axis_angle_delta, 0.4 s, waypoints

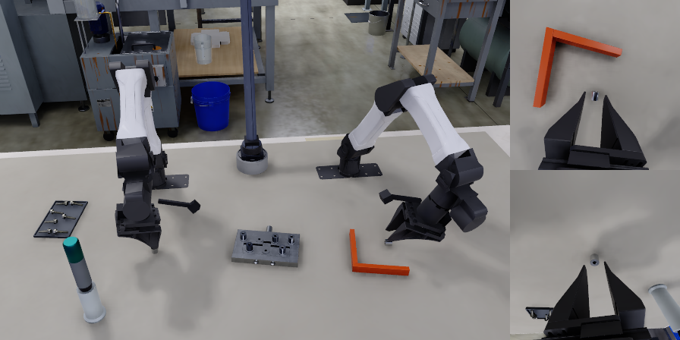R 355 -272 38, 4 -19 -98, 97 24 0, 31. L 394 318 47, -13 -36 -92, -98 17 8, 31. Camera 1211 -80 847, -81 6 -58, 8 100 -1

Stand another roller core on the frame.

right position: 0.0 0.0 0.0; rotation: 0.92 -0.37 -0.11 0.1
left position: -0.6 -1.0 0.4; rotation: 0.97 0.18 -0.14 26.7; gripper: 3.1
